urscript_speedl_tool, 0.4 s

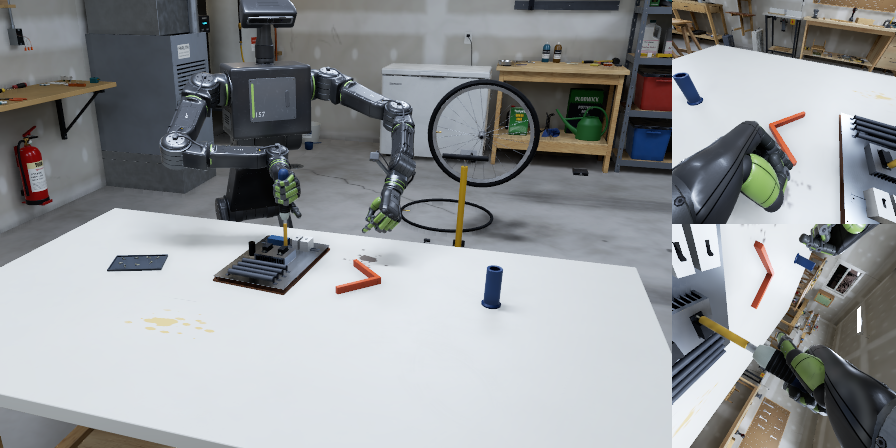R -166 523 1499, -45 26 -85, 89 7 -45, 0, tips 65 97 77, 21 31 75, 5 28 63, -11 28 60, -27 38 70. L 88 618 1559, -63 77 -9, -25 -10 96, 0, tips 21 -44 80, 17 -47 124, 6 -44 74, -10 -40 66, -22 -38 60. Base. Camera 1476, 0 36 93, 100 0 0

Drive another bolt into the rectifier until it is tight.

speedl(in_tool([0.000, 0.000, 0.000, 0.00, 0.00, 0.00]), a=5) # right
rq_move(254) # right
set_thumb([0.000, 0.000, 0.000]) # right
set_index([0.000, 0.000, 0.000]) # right
set_middle([0.000, 0.000, 0.000]) # right
set_ring([0.000, 0.000, 0.000]) # right
set_little([0.000, 0.000, 0.000]) # right
speedl(in_tool([0.000, 0.000, 0.000, 0.00, 0.00, 0.00]), a=5) # left
rq_move(255) # left
set_thumb([0.000, 0.000, 0.000]) # left
set_index([0.000, 0.000, 0.000]) # left
set_middle([0.000, 0.000, 0.000]) # left
set_ring([0.000, 0.000, 0.000]) # left
set_little([0.000, 0.000, 0.000]) # left
set_base([0.000, 0.000, 0.000])
